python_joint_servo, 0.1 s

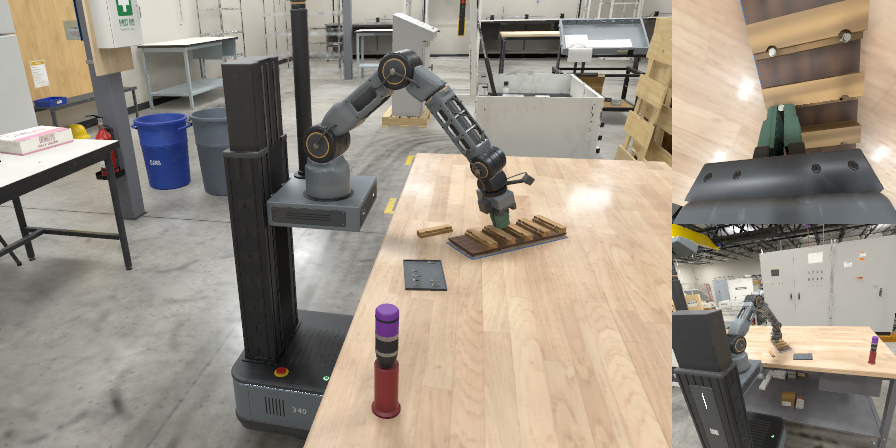R joints 14 41 98 28 32 107, 575 -78 41, 26 19 -95, 59 -81 0, 6. Torso joints 432. Base. Camera 471 -1516 616, -23 89 -38, 97 24 -3
arm.servo_j([0.239, 0.711, 1.716, 0.491, 0.550, 1.869])
arm.gripper.move(0.006)
torso.move(0.432)
base.move(0.000, 0.000, 0.000)

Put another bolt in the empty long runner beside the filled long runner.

arm.servo_j([0.240, 0.713, 1.712, 0.490, 0.552, 1.869])
arm.gripper.move(0.021)
base.move(0.000, 0.000, 0.001)
